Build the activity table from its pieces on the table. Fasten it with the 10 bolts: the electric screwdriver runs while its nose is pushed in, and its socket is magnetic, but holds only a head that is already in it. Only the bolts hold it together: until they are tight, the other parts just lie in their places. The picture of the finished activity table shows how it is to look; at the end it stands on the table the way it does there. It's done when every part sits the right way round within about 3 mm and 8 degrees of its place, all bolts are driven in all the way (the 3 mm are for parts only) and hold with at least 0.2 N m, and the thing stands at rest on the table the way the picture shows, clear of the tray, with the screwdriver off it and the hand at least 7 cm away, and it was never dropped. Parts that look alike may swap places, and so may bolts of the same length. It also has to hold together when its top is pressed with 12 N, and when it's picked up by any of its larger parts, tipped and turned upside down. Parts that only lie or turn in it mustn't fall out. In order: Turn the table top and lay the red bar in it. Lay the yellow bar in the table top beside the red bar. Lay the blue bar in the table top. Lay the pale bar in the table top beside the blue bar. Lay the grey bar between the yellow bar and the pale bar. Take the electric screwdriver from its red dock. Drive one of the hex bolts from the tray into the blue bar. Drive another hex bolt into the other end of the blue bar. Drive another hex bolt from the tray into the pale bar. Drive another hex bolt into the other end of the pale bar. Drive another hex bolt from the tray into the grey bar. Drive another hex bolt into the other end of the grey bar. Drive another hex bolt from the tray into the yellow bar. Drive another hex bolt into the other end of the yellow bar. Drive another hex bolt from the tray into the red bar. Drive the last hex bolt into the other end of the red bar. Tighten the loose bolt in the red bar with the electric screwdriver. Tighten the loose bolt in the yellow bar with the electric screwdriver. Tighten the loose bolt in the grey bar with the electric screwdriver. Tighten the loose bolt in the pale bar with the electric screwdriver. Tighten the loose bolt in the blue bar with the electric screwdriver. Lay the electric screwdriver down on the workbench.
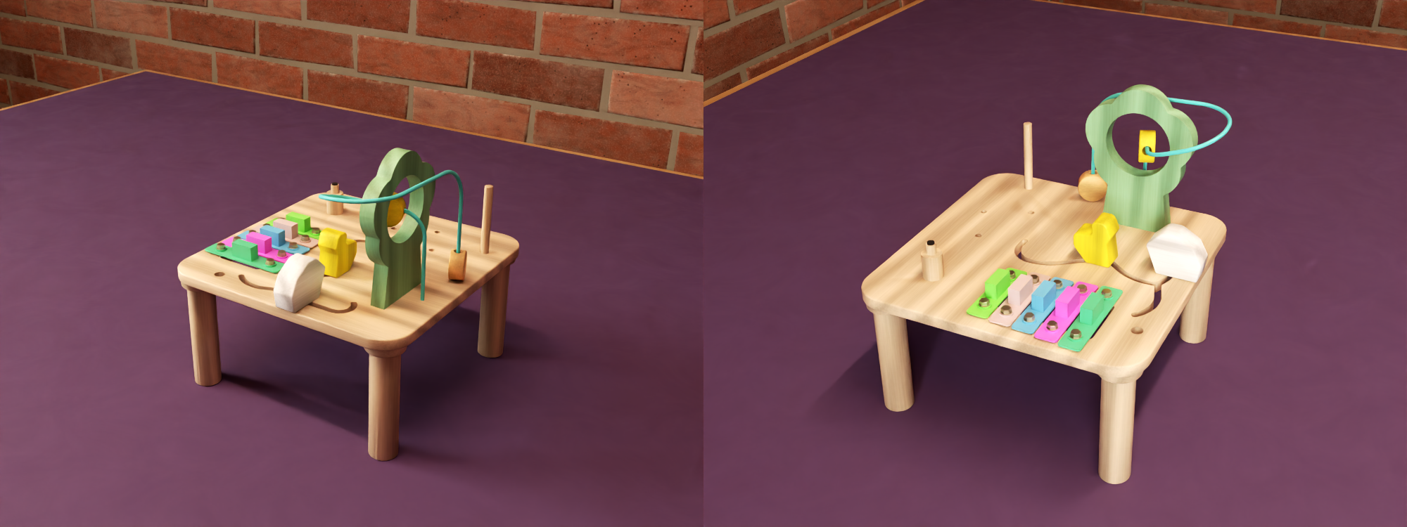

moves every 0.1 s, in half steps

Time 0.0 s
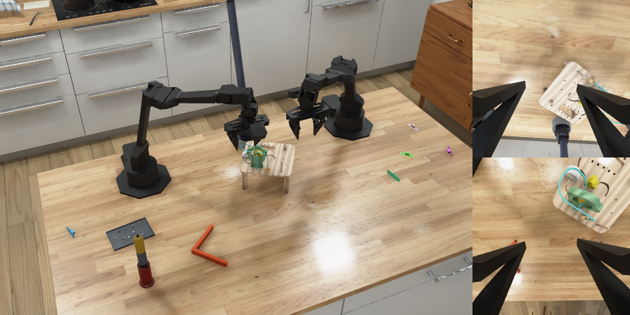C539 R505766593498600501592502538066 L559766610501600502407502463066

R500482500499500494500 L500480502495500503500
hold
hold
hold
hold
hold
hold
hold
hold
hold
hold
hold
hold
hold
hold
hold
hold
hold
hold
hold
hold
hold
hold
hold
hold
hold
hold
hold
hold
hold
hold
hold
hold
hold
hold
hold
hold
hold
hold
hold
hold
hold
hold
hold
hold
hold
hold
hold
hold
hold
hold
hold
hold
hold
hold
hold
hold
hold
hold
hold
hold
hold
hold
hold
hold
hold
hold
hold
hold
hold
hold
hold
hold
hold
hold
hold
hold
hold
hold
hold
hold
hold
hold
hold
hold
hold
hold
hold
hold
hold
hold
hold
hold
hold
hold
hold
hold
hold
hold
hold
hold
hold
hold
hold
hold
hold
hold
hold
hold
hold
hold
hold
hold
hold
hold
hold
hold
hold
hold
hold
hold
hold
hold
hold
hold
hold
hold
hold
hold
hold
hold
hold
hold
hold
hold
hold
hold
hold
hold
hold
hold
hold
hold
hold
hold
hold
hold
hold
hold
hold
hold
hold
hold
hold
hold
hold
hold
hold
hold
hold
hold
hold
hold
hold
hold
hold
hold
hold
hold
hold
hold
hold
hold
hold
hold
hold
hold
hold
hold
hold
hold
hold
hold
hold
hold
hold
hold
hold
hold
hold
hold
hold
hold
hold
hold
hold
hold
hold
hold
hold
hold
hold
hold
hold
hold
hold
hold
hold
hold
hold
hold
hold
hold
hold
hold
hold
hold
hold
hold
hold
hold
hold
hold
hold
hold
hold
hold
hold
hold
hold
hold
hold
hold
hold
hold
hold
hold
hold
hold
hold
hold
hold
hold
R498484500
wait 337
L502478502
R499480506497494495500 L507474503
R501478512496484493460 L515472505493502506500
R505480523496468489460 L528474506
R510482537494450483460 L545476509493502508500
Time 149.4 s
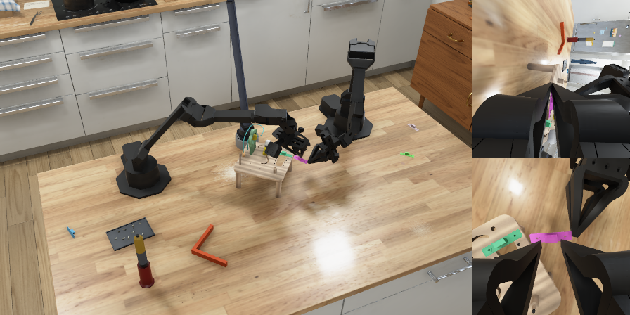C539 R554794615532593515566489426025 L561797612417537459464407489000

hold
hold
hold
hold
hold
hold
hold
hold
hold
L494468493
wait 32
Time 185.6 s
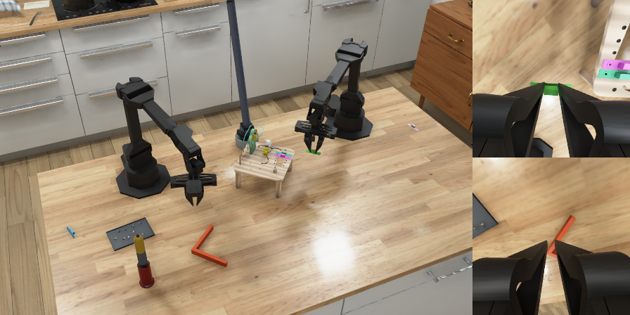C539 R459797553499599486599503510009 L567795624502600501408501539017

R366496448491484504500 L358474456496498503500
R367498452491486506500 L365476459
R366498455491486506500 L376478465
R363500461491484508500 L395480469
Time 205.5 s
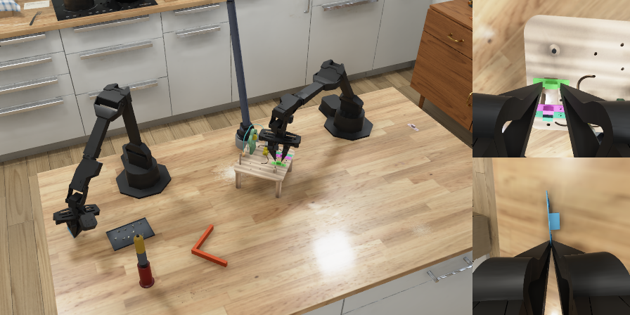C539 R356826546478596483578528556000 L536797615503600502407502537023

L524446505493502508500
L540456516493504508500
L557466527495506505500
L575470537495510505500
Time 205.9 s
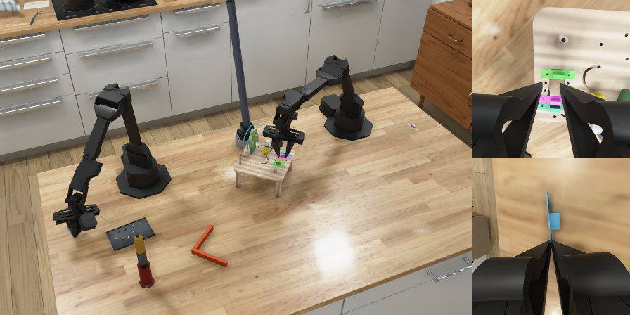C539 R356826546478596483578528556000 L541795618503600502408502539023

L594474548495512505505
L610478555493512508500
L619480561493512508500
L622482564495512505500
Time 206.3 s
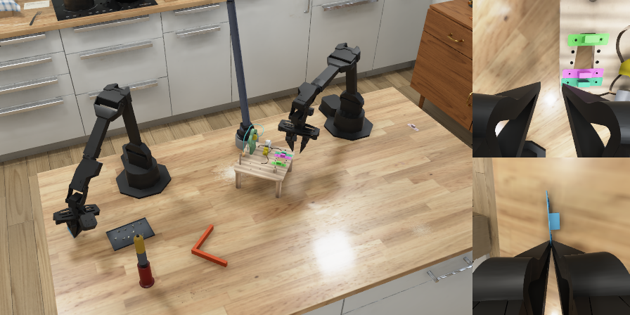C539 R355826546478596483578528556000 L557795626502600502411501546028

L621484569495514505500
L619488569495514503500
L619492569495514505500
L618494567495514503500
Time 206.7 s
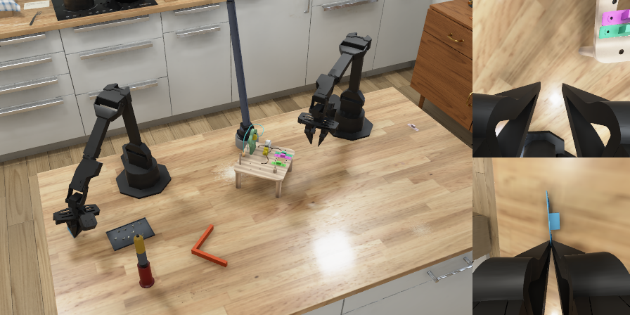C539 R355826546478596483578528556000 L575795637501600501416500554028

L621498569496514503500
L621500569496512503500
L623502568496512501500
L622506566496512501500
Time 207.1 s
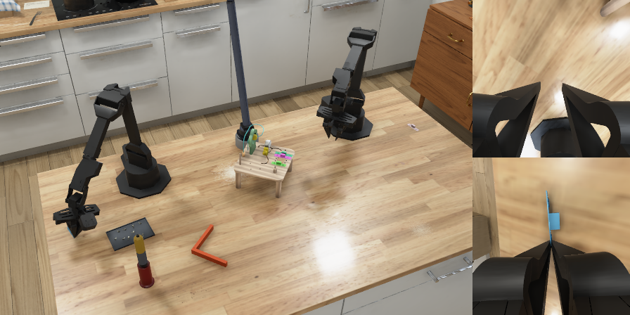C539 R355826546478596483578528556000 L594797648501600501420500561028

L621508569496512501500
L619510569498512500500
L617512569498512500500
L617514569498512500500
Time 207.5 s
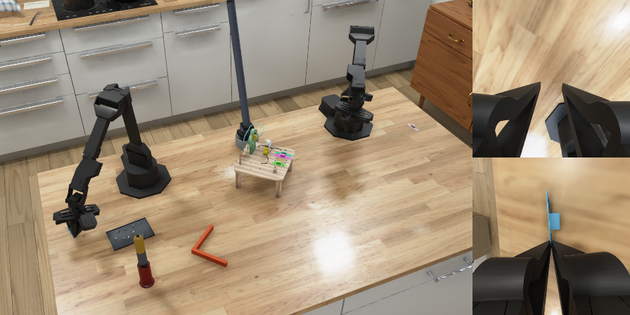C539 R355826546478596483578528556000 L613799659501600501426500567028

L619514569498512500500
L614514568498510500500
L610514567500510500500
L603516564500510500500
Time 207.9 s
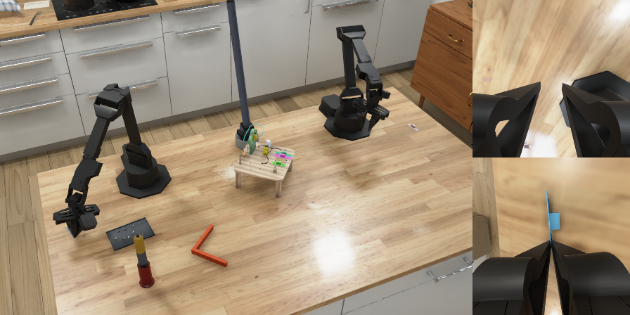C539 R355826546478596483578528556000 L631802670501600501432500573028

L601518562500510500500
L599518561500508500500
L601516561500508500500
L605514562500508498500
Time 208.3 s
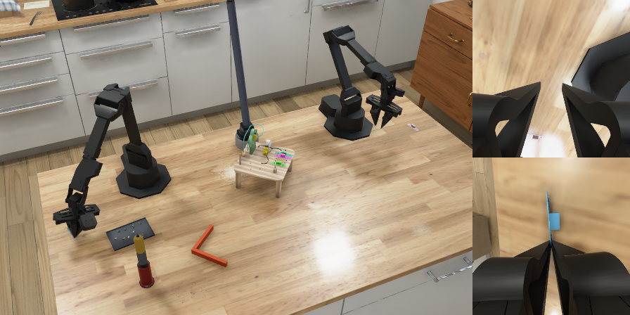C539 R355826546478596483578528556000 L647805680500600502437499578028

L613514562498510498500
L620514563497510496500
L624514564497510496500
L624516564497510496500
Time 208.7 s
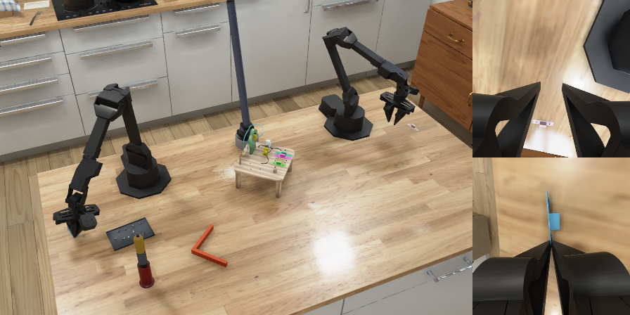C539 R355826546478596483578528556000 L664808690500600502444498583028

L624518564499512496500
L621518562499512496500
L617518559499512496500
L603514554499510496500
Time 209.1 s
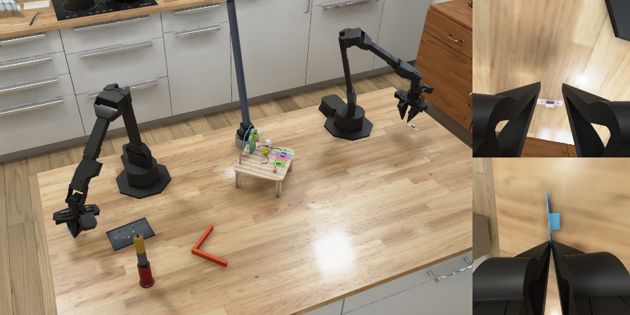C539 R355826546478596483578528556000 L681812700499600502450498587028

L587512545499506496500
L566510533499504496500
L547510521
L529514512499502496500
